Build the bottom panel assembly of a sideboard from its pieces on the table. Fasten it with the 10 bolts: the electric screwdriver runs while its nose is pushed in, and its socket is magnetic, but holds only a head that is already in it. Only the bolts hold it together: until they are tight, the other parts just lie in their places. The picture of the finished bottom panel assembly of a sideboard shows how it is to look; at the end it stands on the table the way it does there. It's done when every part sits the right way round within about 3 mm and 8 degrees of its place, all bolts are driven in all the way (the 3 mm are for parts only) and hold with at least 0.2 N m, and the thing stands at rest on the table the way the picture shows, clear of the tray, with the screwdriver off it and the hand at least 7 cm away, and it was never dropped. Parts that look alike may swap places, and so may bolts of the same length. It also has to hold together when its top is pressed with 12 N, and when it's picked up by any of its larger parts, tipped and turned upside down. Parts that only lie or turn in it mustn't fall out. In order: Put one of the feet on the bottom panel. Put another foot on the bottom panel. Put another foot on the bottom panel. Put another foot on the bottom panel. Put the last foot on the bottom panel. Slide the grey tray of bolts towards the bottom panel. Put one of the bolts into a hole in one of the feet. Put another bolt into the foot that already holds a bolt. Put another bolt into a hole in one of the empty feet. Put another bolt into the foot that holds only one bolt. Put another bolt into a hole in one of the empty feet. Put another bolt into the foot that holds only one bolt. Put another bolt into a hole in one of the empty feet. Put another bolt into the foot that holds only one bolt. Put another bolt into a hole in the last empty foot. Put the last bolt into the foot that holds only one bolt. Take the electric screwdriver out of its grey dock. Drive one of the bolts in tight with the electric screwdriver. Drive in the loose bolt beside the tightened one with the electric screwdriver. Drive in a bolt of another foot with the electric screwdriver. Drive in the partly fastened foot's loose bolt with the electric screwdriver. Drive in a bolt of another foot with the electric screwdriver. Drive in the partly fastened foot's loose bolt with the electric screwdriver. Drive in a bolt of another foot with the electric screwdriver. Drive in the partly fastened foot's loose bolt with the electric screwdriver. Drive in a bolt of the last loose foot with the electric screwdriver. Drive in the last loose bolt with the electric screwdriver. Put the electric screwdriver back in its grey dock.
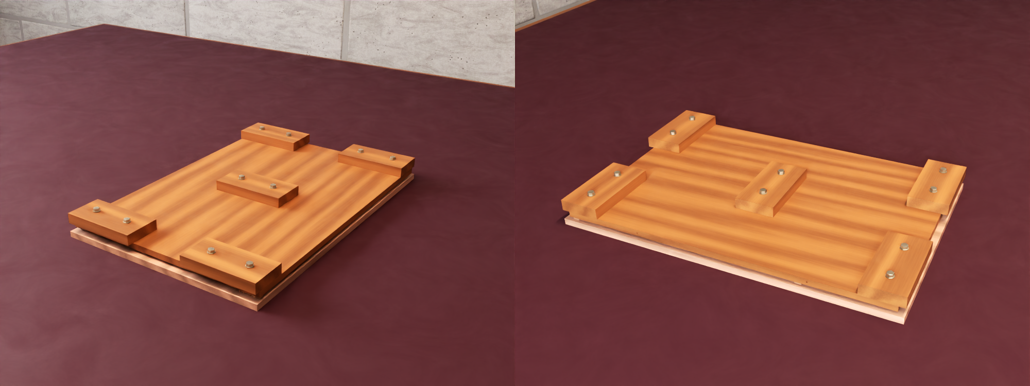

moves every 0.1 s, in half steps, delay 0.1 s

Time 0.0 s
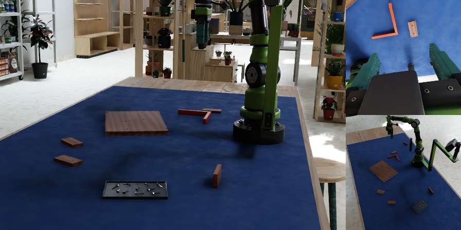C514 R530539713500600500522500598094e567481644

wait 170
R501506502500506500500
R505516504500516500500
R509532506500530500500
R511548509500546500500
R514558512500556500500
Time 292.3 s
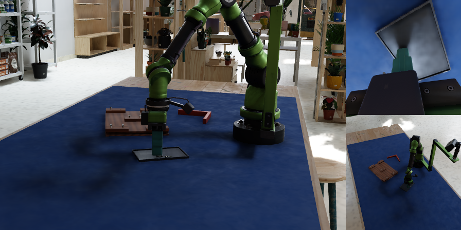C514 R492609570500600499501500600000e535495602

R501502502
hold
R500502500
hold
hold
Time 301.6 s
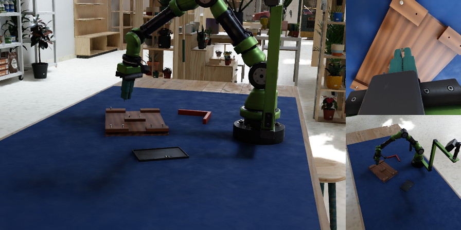C514 R458590681482597515565500576006e529495642

R479524581518510519500
R487528544510506510500
R496524518503502505500
R498514504
hold
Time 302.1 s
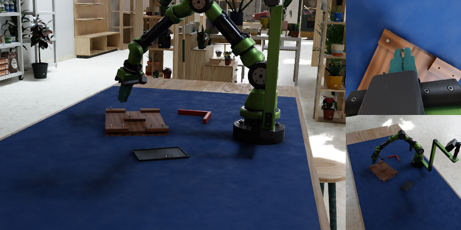C514 R454596695472592527569500572006e525500646

hold
hold
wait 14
R502504499
R500514497
R501524494
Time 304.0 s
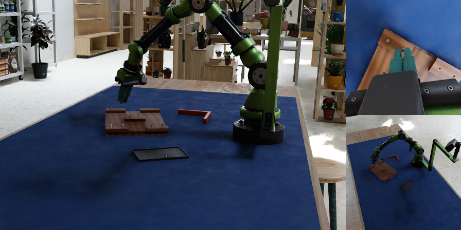C514 R454597695472592527569500572006e525500646

R500524497
R502520499
R500514500
R500510500
hold
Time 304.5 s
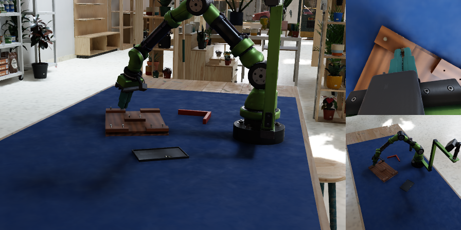C514 R454602694472592527569500572006e523502646

hold
hold
hold
hold
hold
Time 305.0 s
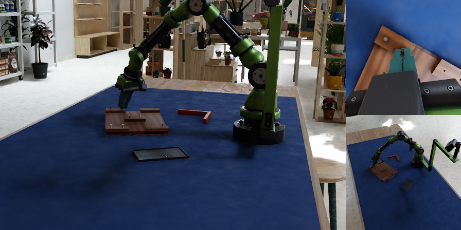C514 R454602694471592527569500572006e523502646

hold
hold
R502504499
hold
R502502499
